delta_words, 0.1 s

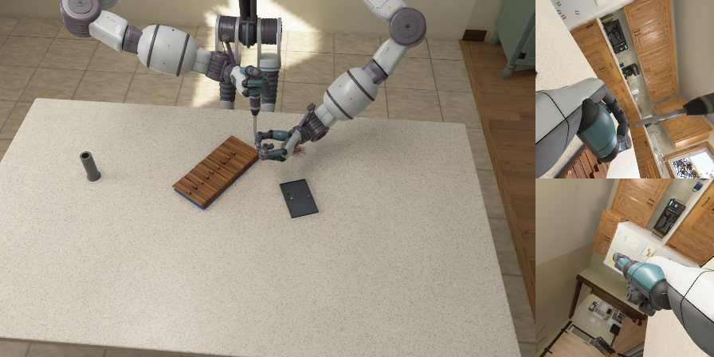R 44 952 1140, 97 -14 -19, -20 -11 -97, 0, tips 87 116 98, 32 47 84, 7 45 74. L -34 1194 1121, -98 -18 -7, -6 -7 100, 0, tips 24 -49 133, 28 -64 136, 9 -55 86. Base. Camera 1376, 1 77 63, 100 -1 0

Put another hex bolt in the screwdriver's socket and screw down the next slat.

R down 1 tipaway 0t497502500i501501496m500503497 L right 0t500498499i500501500m500500500 B500500500
